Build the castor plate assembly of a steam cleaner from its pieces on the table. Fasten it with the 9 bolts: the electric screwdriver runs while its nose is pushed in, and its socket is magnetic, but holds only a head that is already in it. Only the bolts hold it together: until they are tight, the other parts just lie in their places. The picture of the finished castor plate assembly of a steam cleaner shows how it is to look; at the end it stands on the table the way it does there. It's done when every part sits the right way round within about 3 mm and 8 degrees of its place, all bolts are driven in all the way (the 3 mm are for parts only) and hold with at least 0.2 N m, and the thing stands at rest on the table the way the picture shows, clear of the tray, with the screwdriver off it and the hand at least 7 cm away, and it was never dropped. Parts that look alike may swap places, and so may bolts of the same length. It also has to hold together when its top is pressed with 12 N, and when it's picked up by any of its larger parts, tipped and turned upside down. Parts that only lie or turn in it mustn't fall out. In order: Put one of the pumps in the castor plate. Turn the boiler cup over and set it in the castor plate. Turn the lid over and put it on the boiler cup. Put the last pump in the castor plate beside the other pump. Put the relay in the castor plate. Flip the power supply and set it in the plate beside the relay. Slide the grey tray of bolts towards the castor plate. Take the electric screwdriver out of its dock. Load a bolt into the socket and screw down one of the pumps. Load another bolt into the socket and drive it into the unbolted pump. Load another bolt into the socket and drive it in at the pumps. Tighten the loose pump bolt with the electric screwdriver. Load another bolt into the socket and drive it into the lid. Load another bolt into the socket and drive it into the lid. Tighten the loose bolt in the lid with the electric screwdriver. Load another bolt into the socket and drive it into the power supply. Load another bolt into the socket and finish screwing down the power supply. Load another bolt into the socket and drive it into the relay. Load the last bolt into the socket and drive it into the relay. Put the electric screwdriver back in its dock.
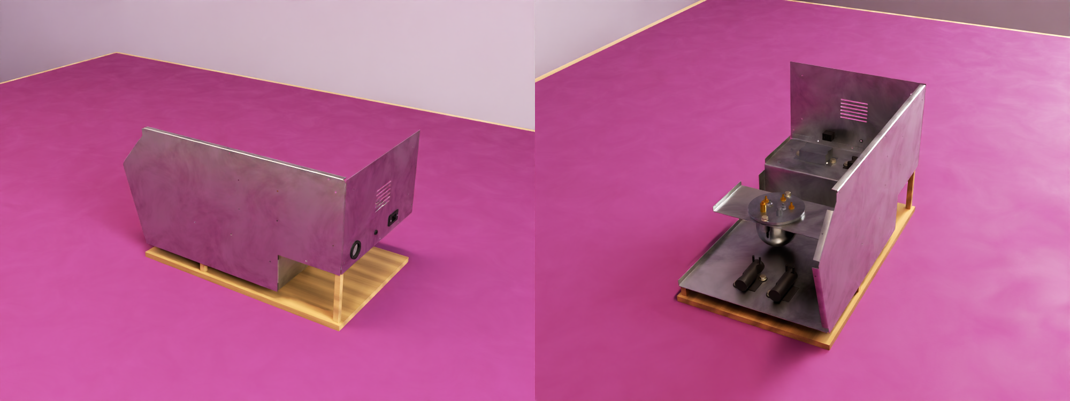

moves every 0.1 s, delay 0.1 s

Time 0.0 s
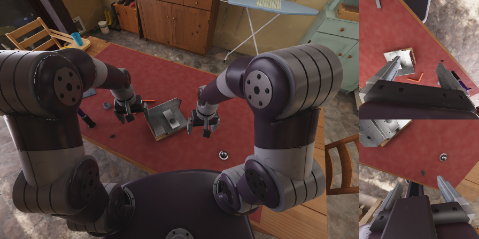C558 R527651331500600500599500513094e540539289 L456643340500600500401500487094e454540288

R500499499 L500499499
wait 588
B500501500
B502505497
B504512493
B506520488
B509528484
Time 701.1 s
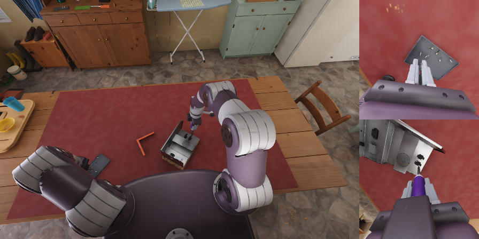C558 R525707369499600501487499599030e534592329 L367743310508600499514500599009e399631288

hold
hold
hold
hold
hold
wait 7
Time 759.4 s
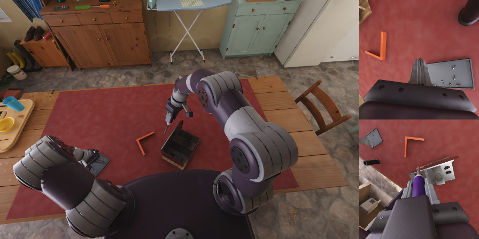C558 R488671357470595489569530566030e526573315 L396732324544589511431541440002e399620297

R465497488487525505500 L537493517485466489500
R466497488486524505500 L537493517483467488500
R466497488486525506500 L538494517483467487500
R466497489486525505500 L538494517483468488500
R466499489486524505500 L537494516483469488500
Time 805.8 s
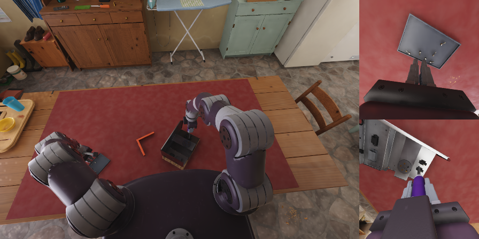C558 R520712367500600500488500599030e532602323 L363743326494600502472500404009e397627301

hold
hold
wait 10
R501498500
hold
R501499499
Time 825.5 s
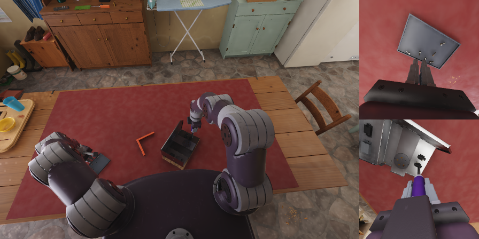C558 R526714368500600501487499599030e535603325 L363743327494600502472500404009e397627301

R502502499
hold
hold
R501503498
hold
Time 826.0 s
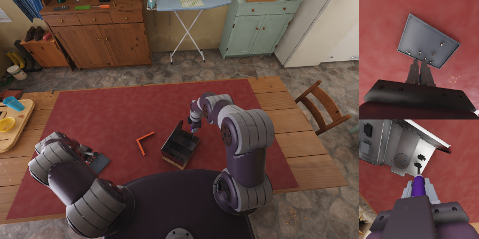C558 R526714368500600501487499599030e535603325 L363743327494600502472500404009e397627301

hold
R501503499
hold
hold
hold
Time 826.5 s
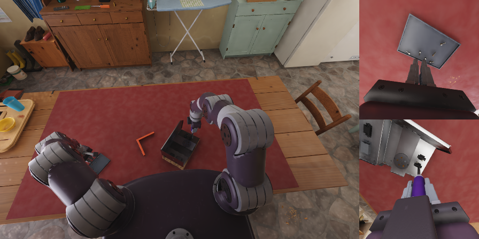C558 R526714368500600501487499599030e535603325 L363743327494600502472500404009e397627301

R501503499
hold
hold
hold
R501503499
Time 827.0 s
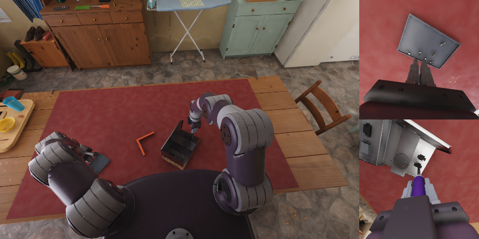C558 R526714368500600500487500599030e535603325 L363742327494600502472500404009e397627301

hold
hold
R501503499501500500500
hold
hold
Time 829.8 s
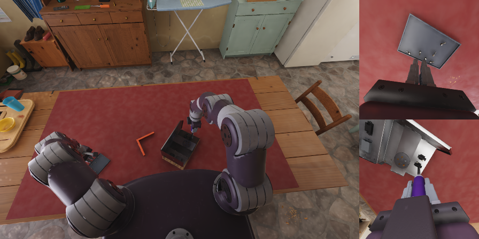C558 R526714368500600501484499599030e535602324 L363742326494600502472500404009e397627300

R502497499
hold
hold
R501499499
hold
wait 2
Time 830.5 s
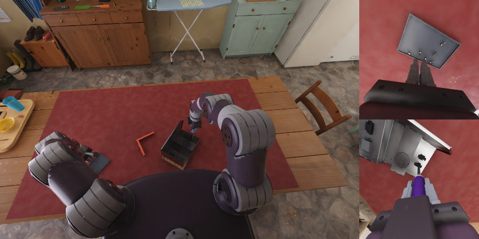C558 R526713368500600501483499599030e535602324 L363742326494600502472500404009e397627301

hold
hold
hold
hold
hold
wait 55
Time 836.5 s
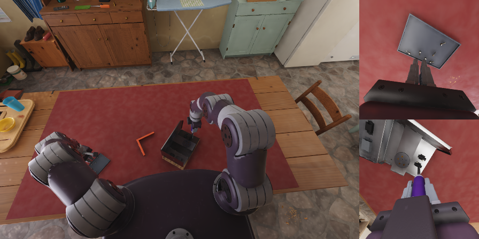C558 R526713368500600501483499599030e535602324 L363743326494600502472500404009e397627301

hold
hold
hold
hold
hold
L502499499500500500505
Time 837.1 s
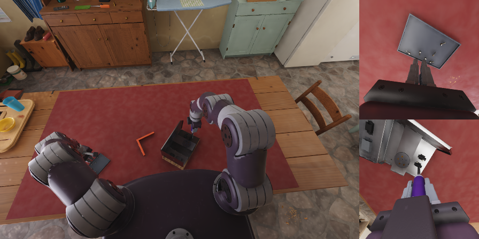C558 R526713368500600501483499599030e535602324 L363743326494600502472500404009e397627301

L505501498499499499500
L509503498499499496497
L514506497499498493500
L517509496498498492500
L517511496498498493500
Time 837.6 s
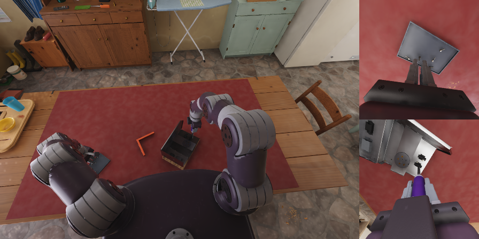C558 R526713368500600501483499599030e535602324 L368746325502600499475500403011e397630301

L513511497499499495500
L507510498
L503508498
L500504498
hold
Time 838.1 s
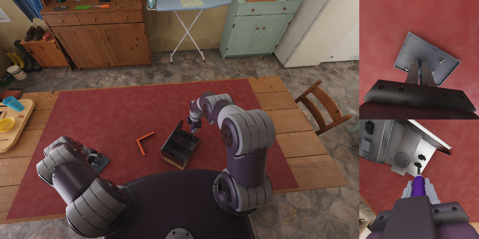C558 R526713368500600501483499599030e535602324 L371751324507600498476500403011e398636300

hold
L501499500500500500496
hold
hold
hold
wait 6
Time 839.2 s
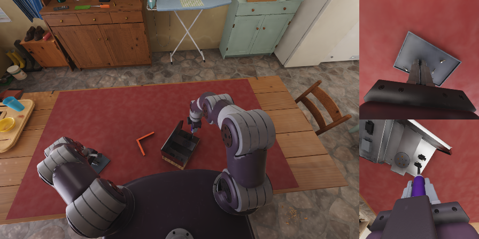C558 R526713368500600501483499599030e535602324 L371751325507600498476500403007e398636300

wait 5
L502499499
L503499499
L504499498
L505499498
L506499498
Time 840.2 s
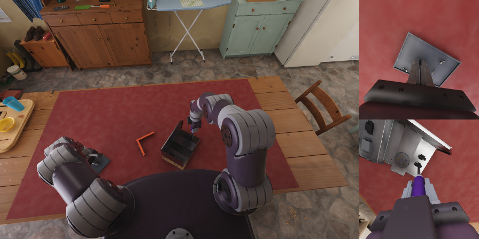C558 R526713368500600501483499599030e535602324 L372751324507600498476500403007e398636300

L507499498
L507499498
L507499499
L505499499
L504499499
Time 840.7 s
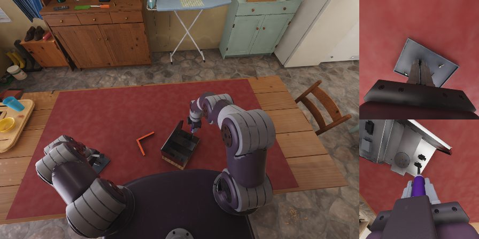C558 R526713368500600501483499599030e535602324 L374751324507600498475500403007e399634301

L503499499
L502499499500499500505
hold
hold
L501496499
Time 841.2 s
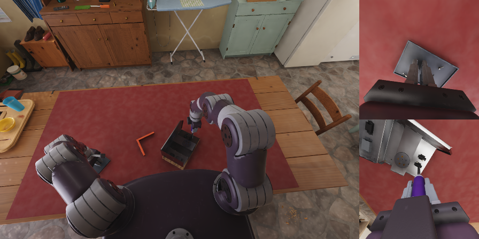C558 R526713368500600501483499599030e535602324 L375751324507600498476500403012e399634301

L501493498500500501500
L494486500501500504500
L487480503502501507503
L483480504502501509500
L484485504502500509500
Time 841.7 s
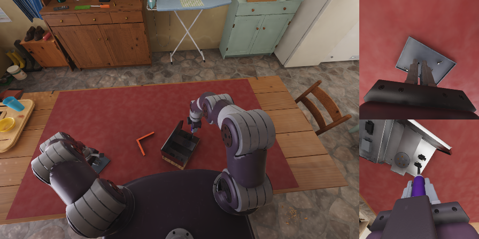C558 R526713368500600501483499599030e535602324 L371745325500600500476500403015e398626302

L490491503501500506495
hold
hold
hold
L501498499
hold
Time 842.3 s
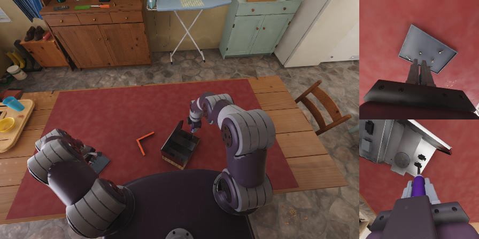C558 R526713368500600501483499599030e535602324 L368742326493600501476499403009e398625302

hold
hold
hold
hold
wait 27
L501500499
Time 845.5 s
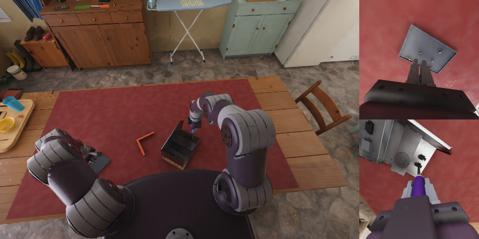C558 R526713368500600501483499599030e535602324 L368742326493600501476499403009e398624302

L501503499
L502508499500499500500
L503513499
L503516499
L501514500
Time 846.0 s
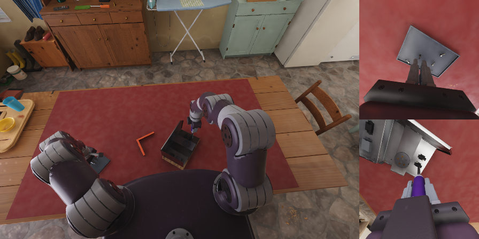C558 R526713368500600501483499599030e535602324 L368748326493600501477499403009e399630302

L501510499
L501505500
hold
L501500499
L501499499501500500503
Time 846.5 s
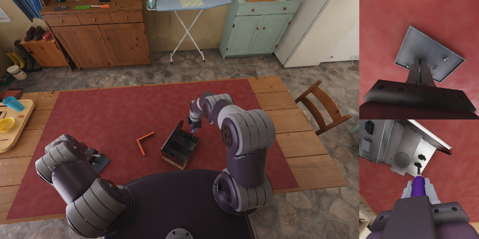C558 R526713368500600501483499599030e535602324 L368751326493600501476499403009e399634301

L501499499501500500503
L501499499500500500495
hold
hold
L501500499
L501501499
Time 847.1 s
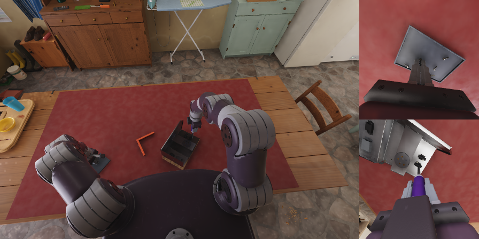C558 R526713368500600501483499599030e535602324 L368751326493600501476500403004e399634301

hold
hold
L501501499500500500495
hold
hold
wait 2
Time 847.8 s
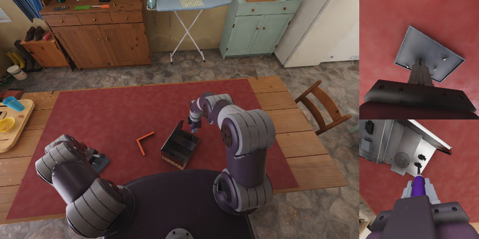C558 R526713368500600501483499599030e535602325 L368751326494600501476500403002e399634301

hold
hold
hold
hold
hold
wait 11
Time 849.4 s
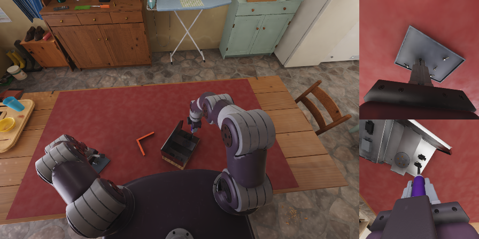C558 R526713368500600501483499599030e535602325 L368751326494600501476500403002e399634301

R501498499 L502500498
R501495500 L503496498500499500500
R501491500e501498496 L506489499500497497500
R501484500 L513480501501494492500
R502477500 L521473503503490486500
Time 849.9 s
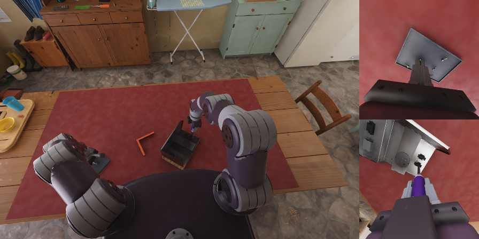C558 R526710368500600501483499599030e535600323 L371747326498600502481501402002e399629301

R502470499 L532469505503486479500
R501464500 L542469508504483475500
R500457500 L549473511503484475500
R499452500 L553478512502486477500
R500448499 L557482512501488480500
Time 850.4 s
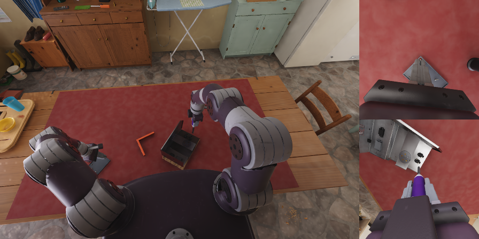C558 R526691368500600502483498599030e536586318 L392734330534594510509507401002e398619302

R500449497499501500500 L558486512501490483500
R497453497498503501500e501468493 L558489513500492484500
R491460497497507502500e498470499 L556490513500492485500
R483472496497513504500e495476503 L548491512500493488500
R477484492496518505500e493484504 L540493508500494490500
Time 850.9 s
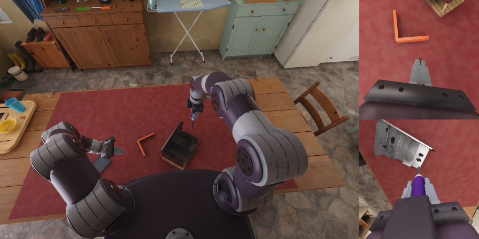C558 R521675367498600499493501600030e536576314 L420734337554582516526502403002e405623308

R470491489495523506500e491488506 L529494505500496492500
R466496488494525507500 L519496502501497495500
R465498488493527507500
R466498488493527507500
R466497489494527507500
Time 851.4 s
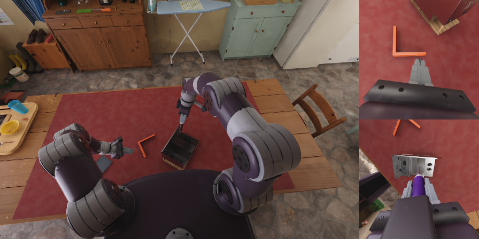C558 R505677362485598492536513592031e531577315 L428736339560578519530500405002e408626309

R466498489493526508500
R466499490492526507500
R465499490491526506500
R463497488490526506500
R463496486489525506500
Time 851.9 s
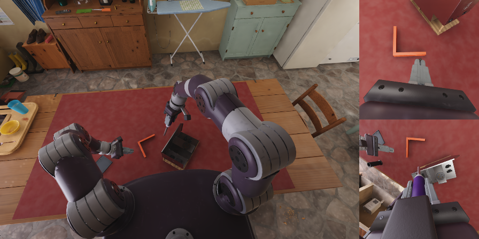C558 R486677356469594488571531563031e526578315 L428736339560578519530500405002e408626309

R465497486487525505500
R468499487486524505500
R468499489486524505500 L502499499
R467498490486524505500
R467498490486524505500
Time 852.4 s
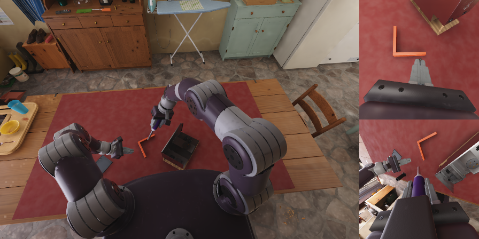C558 R468677350456588482586547518031e520581316 L428736339560578519530500405002e409626309

R469499491487523505500
R473506492489520505500
R479517494491516504500
R487530495495510503500
R494538496498506502500e490528510
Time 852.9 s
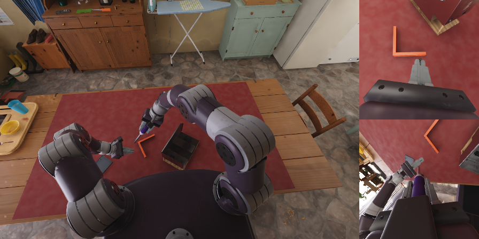C558 R455684347445581482583553483031e514588317 L428736339560578519530500405002e409626309

R499540496499503501500
R501536498
R501525498
R502514499 L501498499
R502506499
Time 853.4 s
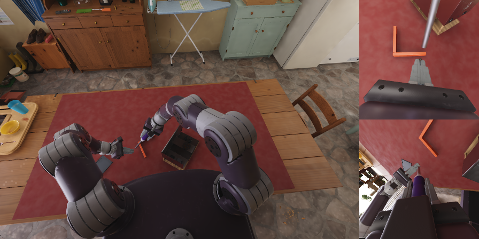C558 R454701346444581483582553480031e512600320 L428737339560578519530500405002e409627309

hold
hold
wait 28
R500499499
R498500498
R496503498
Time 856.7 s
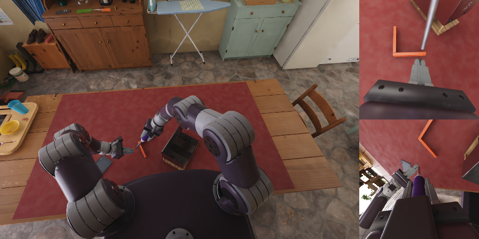C558 R454702346444581483582553480031e511601320 L428737339560578519530500405002e409627309

R494505497
R493505497
R494505497
R496503498
R499502498 L501498499
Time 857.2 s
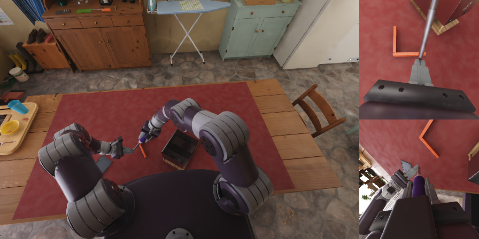C558 R450705345444581483582553480031e509605320 L429737339560578519530500405002e409627309

hold
R501499499
hold
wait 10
R501499498
R500499497
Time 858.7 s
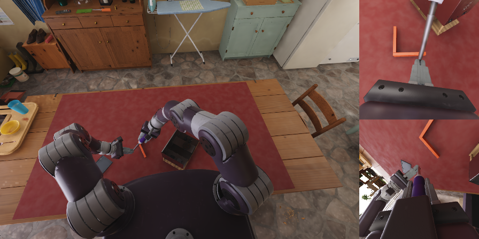C558 R450706345444581483582553480031e509605320 L428736339560578519530500405002e409626309

R500499498
R500499498
R500500499
R500500499501498501500
R500500499504494502500
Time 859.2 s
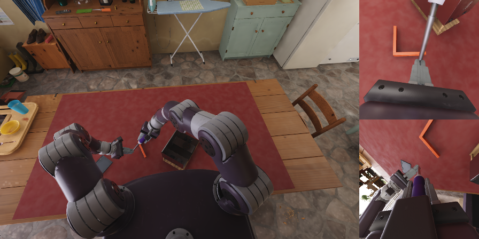C558 R449706345444581483583553481031e508606320 L428737339559578519530500405002e409627309

R500500499507491503500
R500500499508489503500
R500500499508489503500
R500499498508489503500
R500499497508489503500
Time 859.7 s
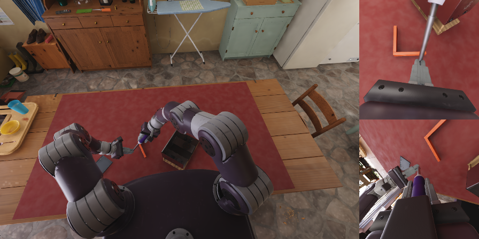C558 R449706345444581483582557503031e509607319 L428737339559578519530500405002e409626309

R500500497508489503500 L502498499
R501500497507489503500 L502498499500500499500
R502501498507489503500
R503501499508489503500
R503501500508489502500
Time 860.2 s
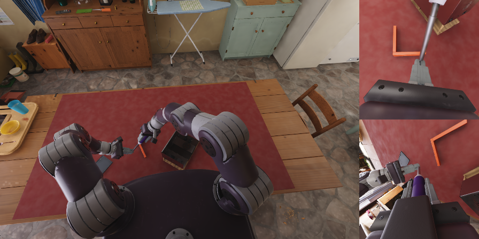C558 R450706344443581483576559527031e510608318 L428737339560578518530500405002e409627309

R501501500508489502500
R500501500508489503500
R499499500507489503500
R499499500508489503500
R499499499509488503500
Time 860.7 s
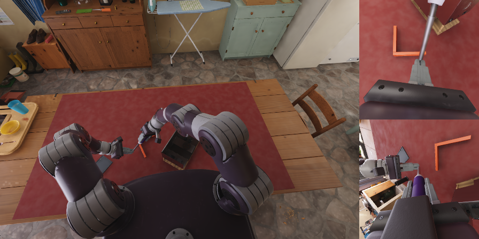C558 R449706345444581482566556549031e510609318 L428737339560578519530500405002e409627309

R500499498512484504500
R500498498514480505500
R501499498515478506500
R501500498515478506500
R501500498515478506500
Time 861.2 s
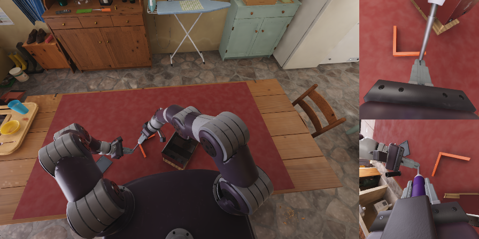C558 R450706345444581483540544580031e511611316 L428737339560578518530500405002e409627309

R501500498515478505500
R501500499515478505500
R501500499515478505500
R501499499515477505500e499502501
R501498499515478505500
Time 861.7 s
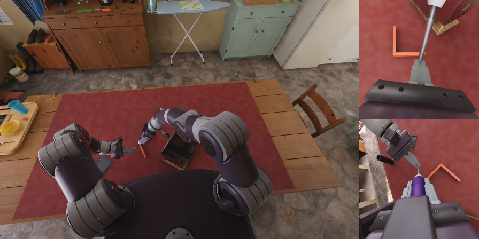C558 R450707345444581483501521598031e512613315 L428737339560578519530500405002e409627309

R500498499515478505500e499501501
R500498499512482504500e498500502
hold
R501498499500499501500
hold
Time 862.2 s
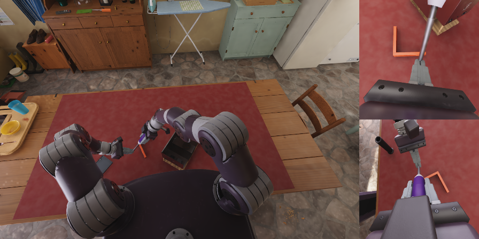C558 R449707345445581483478505597031e512613315 L428737339560578519530500405001e409627309

hold
hold
hold
hold
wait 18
R501498499
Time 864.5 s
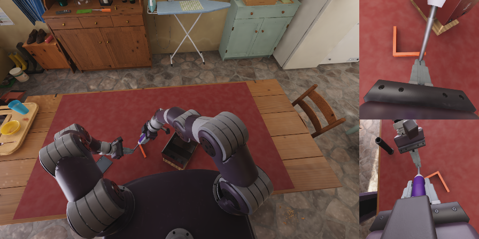C558 R449707345445581483478505597031e512613315 L428737339560578519530500405001e409627309

R502497500
R504495500498502500500
R505492501496507499500
R505491501491514498500
R504494500485522496500
R503495500480528494500
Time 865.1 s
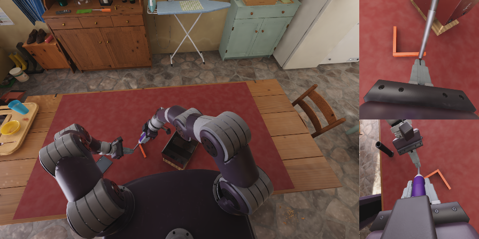C558 R451705346444581483493515599030e513610316 L428737339560578519530500405002e409627309

R504496500478531493500
R504495501477532493500
R503495500477533493500
R503495500477533493500
R503496499477533493500
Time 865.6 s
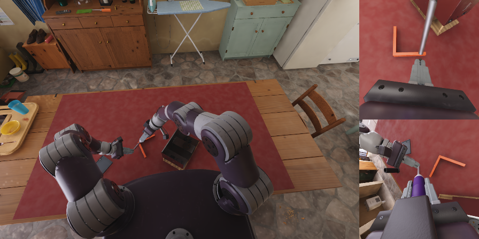C558 R452703346444581483548549573030e511605319 L428737339560578519530500405002e409627309

R503496500477532493500
R504496500478532493500
R504496500478532494500
R503496500479532494500
R503497499482526494500
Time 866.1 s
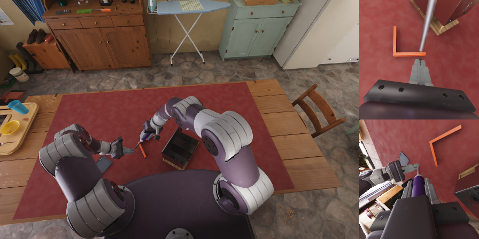C558 R453702347444581482581558510030e511602321 L428737339560578519530500405002e409627309

R502497499487518496500
R502497498492511498500
hold
hold
hold
